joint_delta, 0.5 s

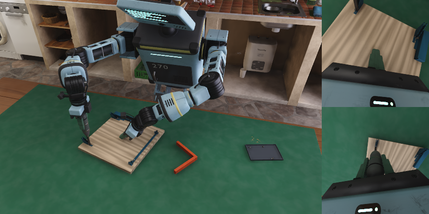R joints 123 32 -84 68 -92 97 -64, 637 -256 150, 0 -3 -100, -98 -17 1, 35. L joints 121 8 -113 74 -52 32 -46, 553 -119 29, 0 -67 -74, -100 0 -1, 0. Torso joints 340. Base. Camera 1361 321 889, -76 -23 -60, -28 96 -1

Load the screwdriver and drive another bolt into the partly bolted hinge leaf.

R517494506488506518495490 L499500498500499501500501 B500500500
